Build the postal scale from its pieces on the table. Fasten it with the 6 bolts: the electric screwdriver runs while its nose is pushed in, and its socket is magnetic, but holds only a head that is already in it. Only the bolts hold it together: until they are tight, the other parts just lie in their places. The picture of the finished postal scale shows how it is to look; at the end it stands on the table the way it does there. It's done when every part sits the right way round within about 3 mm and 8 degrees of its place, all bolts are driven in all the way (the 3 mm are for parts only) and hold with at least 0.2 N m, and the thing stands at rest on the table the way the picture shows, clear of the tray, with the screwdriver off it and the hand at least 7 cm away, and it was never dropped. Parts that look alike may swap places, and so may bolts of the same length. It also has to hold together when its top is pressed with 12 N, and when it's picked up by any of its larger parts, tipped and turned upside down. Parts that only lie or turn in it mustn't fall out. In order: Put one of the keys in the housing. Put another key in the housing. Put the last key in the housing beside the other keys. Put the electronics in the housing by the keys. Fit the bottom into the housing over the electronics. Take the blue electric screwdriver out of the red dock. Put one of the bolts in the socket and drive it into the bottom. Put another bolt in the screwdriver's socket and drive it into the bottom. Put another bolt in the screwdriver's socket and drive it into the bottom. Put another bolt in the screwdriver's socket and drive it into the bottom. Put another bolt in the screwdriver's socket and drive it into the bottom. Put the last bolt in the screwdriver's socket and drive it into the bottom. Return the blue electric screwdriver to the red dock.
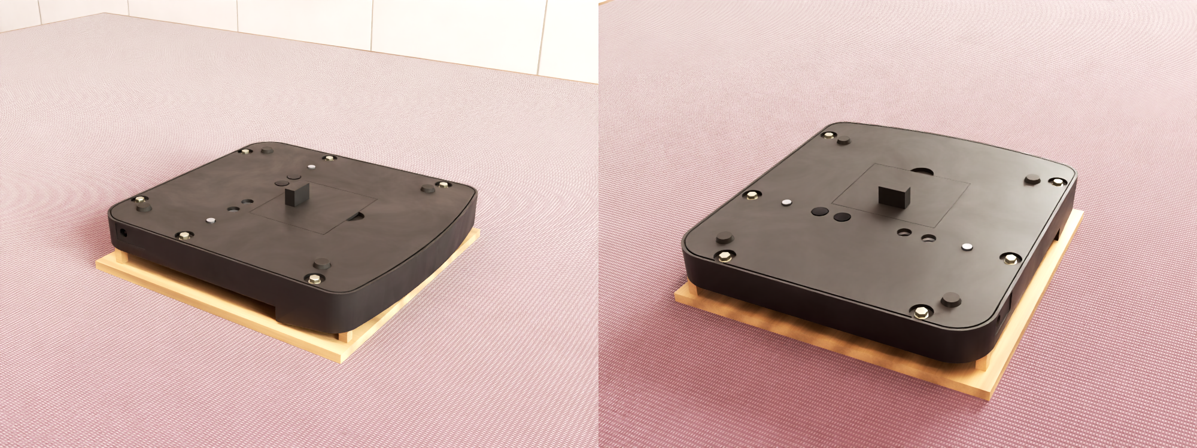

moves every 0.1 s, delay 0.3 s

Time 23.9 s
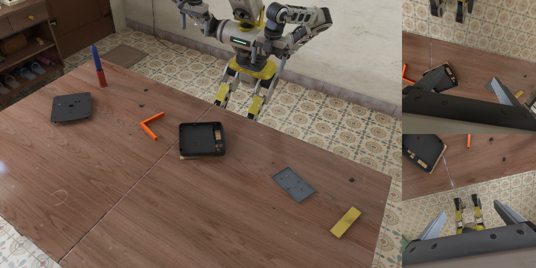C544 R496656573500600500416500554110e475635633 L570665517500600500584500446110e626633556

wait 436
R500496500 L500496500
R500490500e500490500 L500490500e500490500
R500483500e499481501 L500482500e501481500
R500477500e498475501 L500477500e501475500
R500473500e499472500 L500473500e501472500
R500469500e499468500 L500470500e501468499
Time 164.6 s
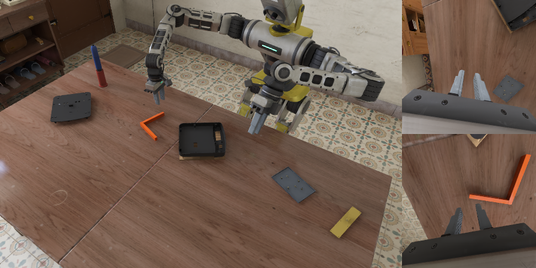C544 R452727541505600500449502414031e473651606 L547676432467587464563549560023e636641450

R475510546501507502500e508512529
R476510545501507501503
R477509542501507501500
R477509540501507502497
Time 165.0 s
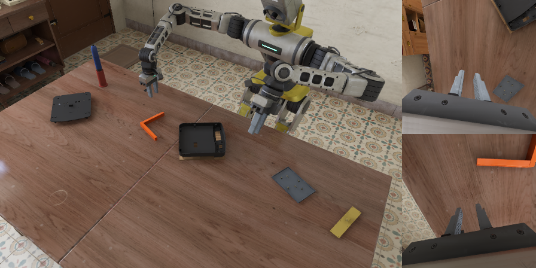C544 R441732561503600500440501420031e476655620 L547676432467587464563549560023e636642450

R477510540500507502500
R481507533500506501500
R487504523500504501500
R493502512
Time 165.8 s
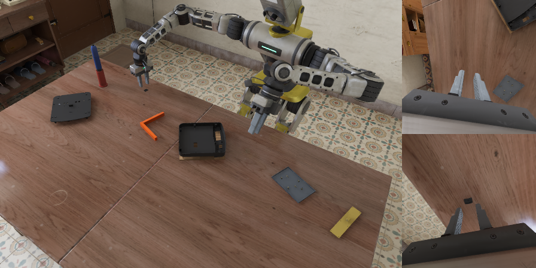C544 R428738586500600500429500429031e480660630 L547676432467587464563549560023e636642450

hold
hold
hold
hold
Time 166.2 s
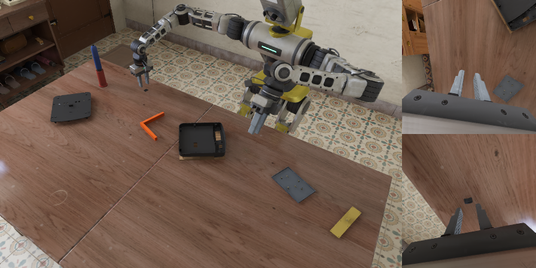C544 R428738586500600500429500429031e480660630 L547676432467587464563549560023e636642450

hold
R500500500500500500503
hold
R500500500500500500497
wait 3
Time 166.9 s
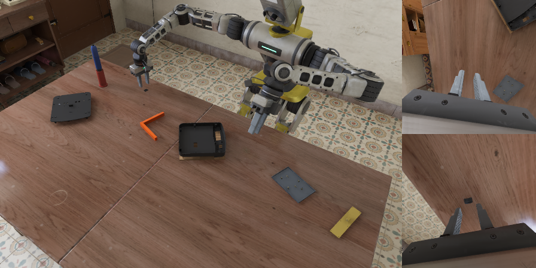C544 R428738586500600500429500429031e480660630 L547676432467587464563549560023e636642450

R499504500
R499510500
R499513500500500500503
R500514500
R501512500500500500497
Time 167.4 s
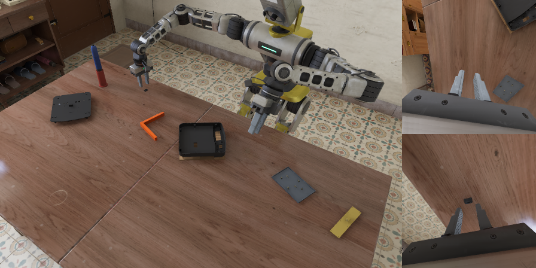C544 R427739586500600500429500429031e479660630 L547676432467587464563549560023e636642450

R501511500
R500507500
hold
R500500500
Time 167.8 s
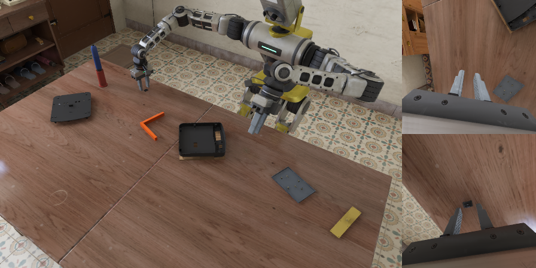C544 R427744586500600500429500429031e479661628 L547676432467587464563549560023e636642450

hold
R500500500500500500503
hold
R500500500500500500497
hold
